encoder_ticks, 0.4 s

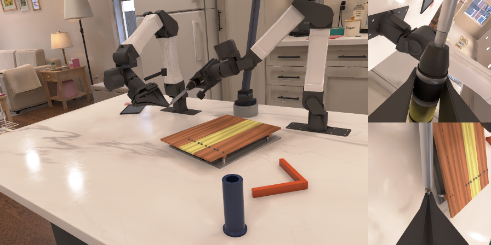R joints 0 4 118 59 41 10, 292 -168 109, -1 75 -66, 19 65 74, 2. L joints 73 -4 138 -26 59 -77, 145 -143 158, -24 -93 -26, 30 -33 89, 31. Camera 1110 585 411, -73 -60 -32, -61 79 -10
2047,2096,3389,2722,2517,2159,2,2876,2005,3616,1749,2724,1171,31

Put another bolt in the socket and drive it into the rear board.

2047,2083,3399,2723,2517,2158,0,2876,2005,3615,1750,2723,1170,26
